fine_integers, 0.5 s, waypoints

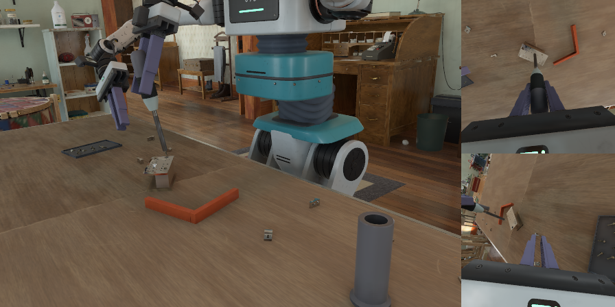R 470 -171 96, 14 69 -71, 20 -72 -66, 14. L 503 65 216, 38 9 -92, 1 100 10, 34. Base. Camera 829 835 323, -55 -78 -30, -81 59 -5
46957,-17106,9576,-23669,-1722,-2652,1361,50301,6493,21620,344,27510,1325,3424,0,0,0

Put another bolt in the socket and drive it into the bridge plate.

50263,-24346,8200,-26160,10067,508,1760,50613,6974,20774,344,27573,1359,50,-7,-1,1
